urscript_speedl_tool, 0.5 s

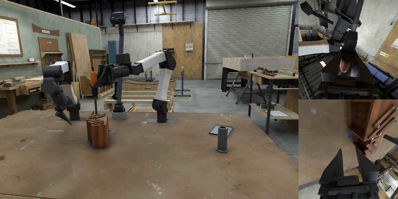R -368 300 962, 46 88 -10, 85 -41 33, 40. L -271 141 1003, -77 7 -63, 63 1 -77, 29. Camera 419, -1 21 98, 100 3 0

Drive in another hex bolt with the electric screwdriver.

speedl(in_tool([0.000, 0.000, 0.000, 0.00, 0.00, 0.00]), a=5) # right
rq_move(118) # right
speedl(in_tool([-0.014, -0.010, -0.035, 0.02, 0.04, 0.00]), a=5) # left
rq_move(189) # left
